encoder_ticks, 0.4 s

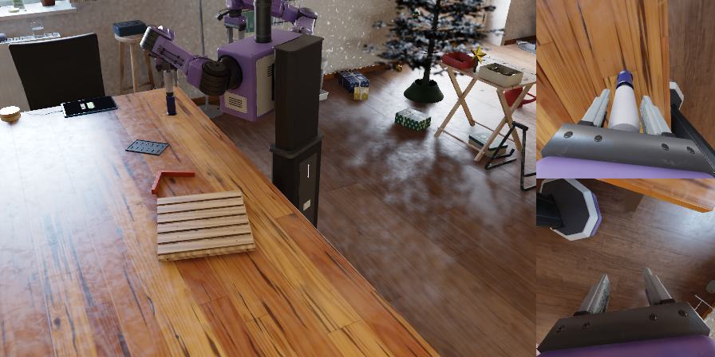R joints 99 67 100 106 48 136 -101, 470 -320 272, 0 0 -100, 100 -1 0, 58. L joints 108 5 60 65 93 88 -24, 579 12 145, 0 0 -100, -75 -66 0, 54. Torso joints 697. Base. Camera -1133 1476 987, 53 -67 -52, -79 -62 0
3178,2813,3184,3249,2593,3592,904,58,3279,2108,2734,2783,3108,3053,1776,54,697,0,0,2048

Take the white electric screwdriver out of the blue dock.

3178,2813,3184,3248,2593,3592,903,58,3279,2109,2735,2785,3108,3053,1777,52,697,0,0,2048
